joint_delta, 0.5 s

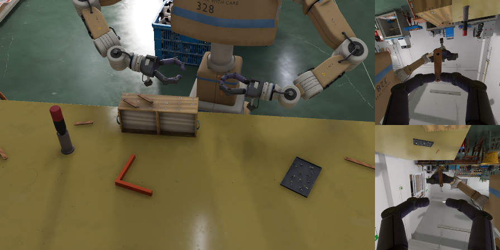R joints 74 50 -97 99 0 39 -22, 403 -69 1027, 0 100 -8, -100 0 2, 29, tips 0 -23 130, 0 23 131. L joints 54 44 -73 93 -16 45 -41, 389 52 1013, -5 -100 4, 100 -5 8, 7, tips 0 12 130, 0 -11 130. Torso joints 495. Base. Camera 1387 184 1781, -69 -17 -70, -25 97 1

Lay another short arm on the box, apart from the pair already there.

R462445522492539472494499t500500500i500500500 L447422534483606492569493t500494497i500508496 T498 B500500500
